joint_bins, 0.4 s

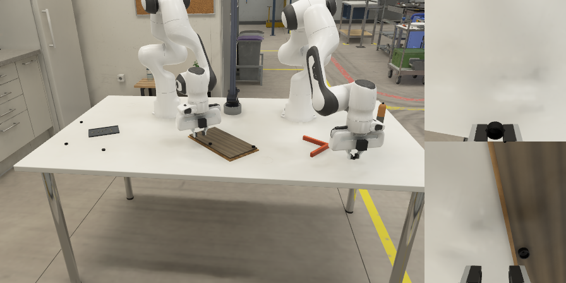R joints 24 19 7 140 -6 21 5, 469 -105 830, 0 0 -100, -52 86 0, 27. L joints 15 34 -29 121 31 32 -22, 610 516 821, 1 0 -100, -26 97 0, 15. Camera 1842 161 1439, -90 -14 -42, -14 99 -3

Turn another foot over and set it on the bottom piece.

104 116 116 146 138 122 121 86 155 111 135 148 115 120 135 29
